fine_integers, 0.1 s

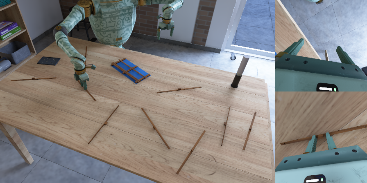R 585 -453 18, 1 0 -100, 99 16 0, 32. L 439 280 133, 0 0 -100, 0 100 0, 110. Base. Camera 1677 -641 948, -64 35 -68, 47 88 1
58456,-45343,1816,20379,23827,13,3220,43868,27954,13262,32,-31376,-25,11000,0,0,0

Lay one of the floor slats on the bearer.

58457,-45450,1752,20389,23830,9,20,43856,27949,13269,32,-31375,-24,11000,-11,-24,2
